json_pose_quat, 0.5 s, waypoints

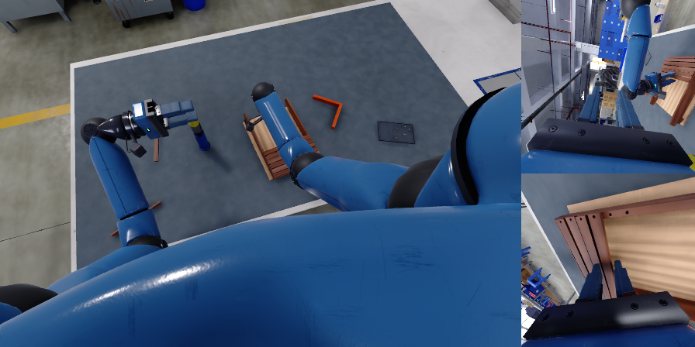R 489 -226 68, -40 -25 -88, 90 10 -43, 24. L 490 51 375, 0 -100 0, 0 0 -100, 30. Base. Camera 85 -16 880, 35 -10 -93, -28 -96 0
{"right": {"position": [0.489, -0.226, 0.068], "rotation": [0.071, -0.628, -0.740, 0.231], "gripper": 0.024}, "left": {"position": [0.490, 0.051, 0.375], "rotation": [0.000, 0.001, -0.707, 0.707], "gripper": 0.030}, "base": [0.000, 0.000, 0.000]}

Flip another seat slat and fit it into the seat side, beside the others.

{"right": {"position": [0.491, -0.224, 0.074], "rotation": [0.069, -0.629, -0.740, 0.230]}, "left": {"position": [0.497, 0.057, 0.365], "rotation": [0.013, 0.043, -0.714, 0.698], "gripper": 0.046}}
